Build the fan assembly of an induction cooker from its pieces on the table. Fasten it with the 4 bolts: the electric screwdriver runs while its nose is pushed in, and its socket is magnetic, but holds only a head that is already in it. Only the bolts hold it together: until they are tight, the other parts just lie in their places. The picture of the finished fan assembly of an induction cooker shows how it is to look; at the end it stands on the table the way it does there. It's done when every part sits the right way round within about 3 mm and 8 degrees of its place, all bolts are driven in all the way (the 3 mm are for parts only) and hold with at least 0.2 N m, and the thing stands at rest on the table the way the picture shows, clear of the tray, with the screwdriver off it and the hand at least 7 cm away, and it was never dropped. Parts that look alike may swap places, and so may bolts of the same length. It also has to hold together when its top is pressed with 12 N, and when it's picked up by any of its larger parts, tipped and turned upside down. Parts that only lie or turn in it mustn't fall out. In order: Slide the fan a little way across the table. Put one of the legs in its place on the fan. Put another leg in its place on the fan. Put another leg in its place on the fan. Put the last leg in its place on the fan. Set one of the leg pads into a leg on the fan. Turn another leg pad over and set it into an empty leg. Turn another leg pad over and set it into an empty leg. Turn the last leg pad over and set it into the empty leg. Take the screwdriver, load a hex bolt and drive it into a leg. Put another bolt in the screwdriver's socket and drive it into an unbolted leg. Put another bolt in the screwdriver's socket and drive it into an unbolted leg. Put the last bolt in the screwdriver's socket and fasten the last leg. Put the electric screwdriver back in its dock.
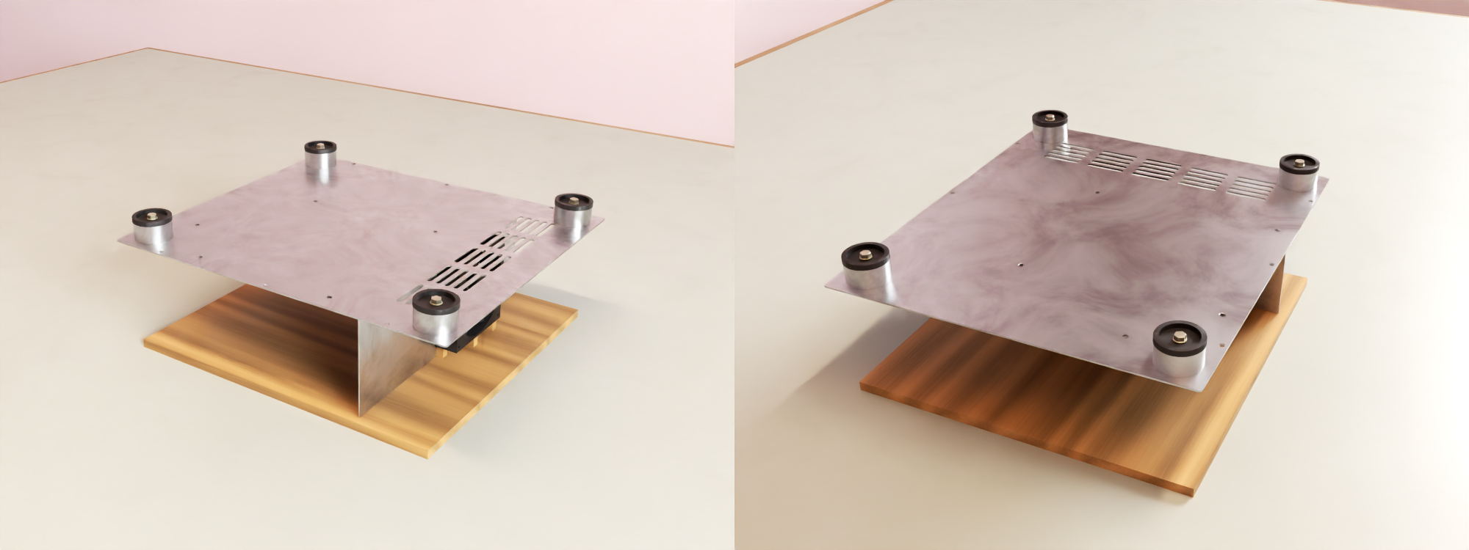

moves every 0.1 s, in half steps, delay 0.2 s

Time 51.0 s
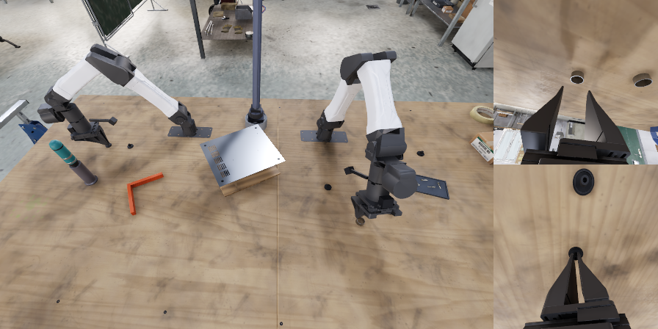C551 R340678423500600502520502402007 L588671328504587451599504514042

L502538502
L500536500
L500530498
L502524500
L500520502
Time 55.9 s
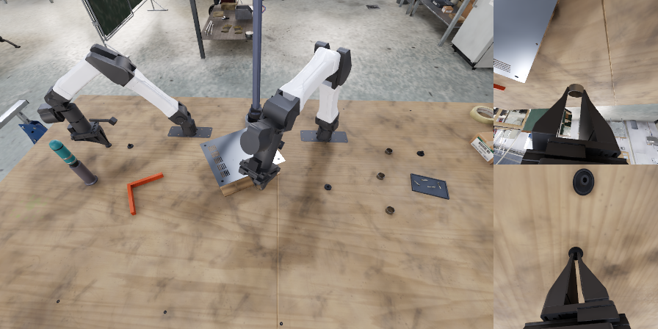C551 R340678423500600502519502402007 L498650348466586463578504437025

L417490535502526498500
L425498532502522498500
L433506531502520498500
L441514529502518500500
L450520522500514500500
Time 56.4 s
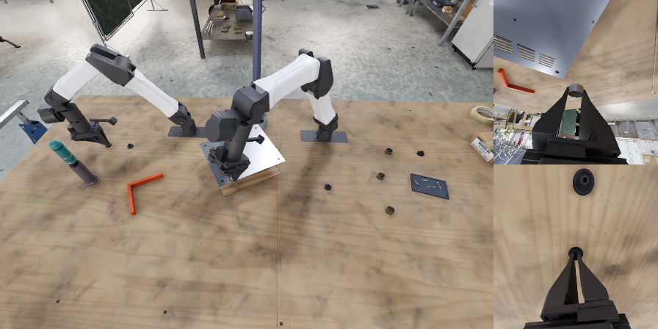C551 R340678423500600502519502402007 L479648355460586469565503424025

L461524514500512500500
L477526511
L489524507
L495514507
L496498504498504502500
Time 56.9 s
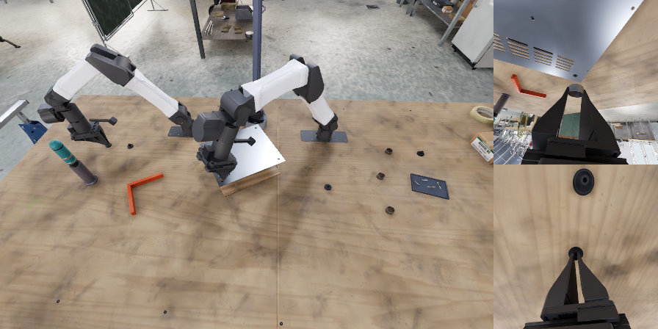C551 R340678423500600502519502402007 L472652358458586472559503420025

hold
L496492504
hold
hold
hold
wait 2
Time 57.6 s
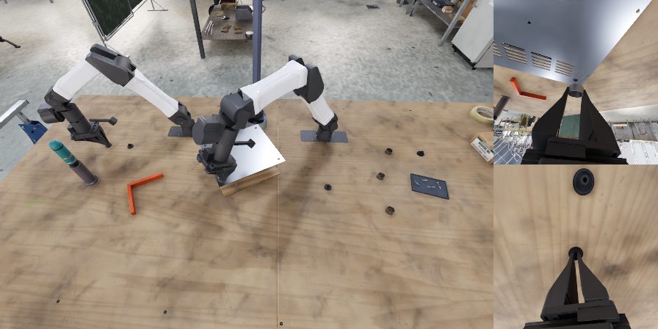C551 R340678423500600502519502402007 L472653358458586472559503419025

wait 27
L496494504
L496502504
L496508504
L497508506
L495502507
L495496507
L494494505
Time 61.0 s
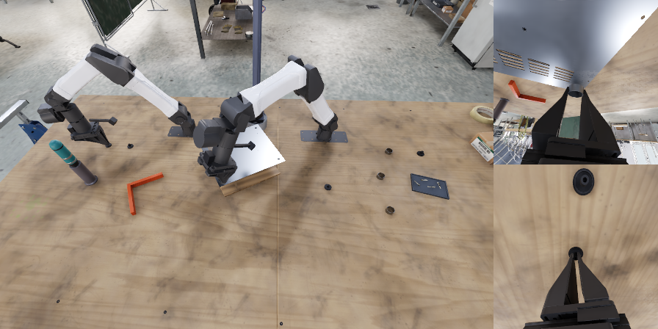C551 R340678423500600502519502402007 L472657359458586472559503419025

L496494504498502502515
L496494504498502502513
hold
hold
hold
